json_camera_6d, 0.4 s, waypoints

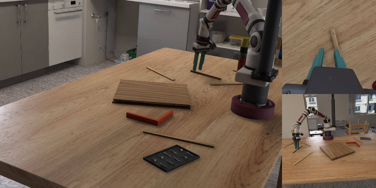R 295 -136 2082, -11 88 47, 89 -13 44, 25. Camera 567, 6 -94 -32
{"arm": {"position": [0.295, -0.136, 2.082], "rotation": [-0.447, -0.464, 0.765, 0.888, -0.130, 0.441], "gripper": 0.025}}

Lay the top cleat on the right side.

{"arm": {"position": [0.299, -0.134, 2.109], "rotation": [-0.711, -0.284, 0.644, 0.700, -0.195, 0.687], "gripper": 0.025}}
